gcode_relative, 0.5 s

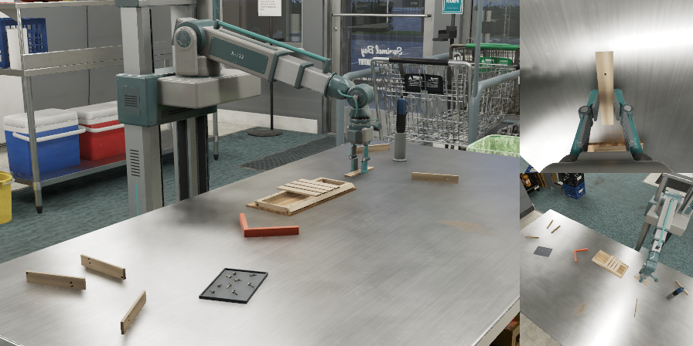R 617 96 23, 0 0 -100, 100 -7 0, 23. Base. Camera 1688 -1865 578, -58 78 -25, 80 59 -1

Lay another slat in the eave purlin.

G91 G1 X-1.7 Y-96.9 Z27.9 A2.6 B-1.2 C24.1 S20.2
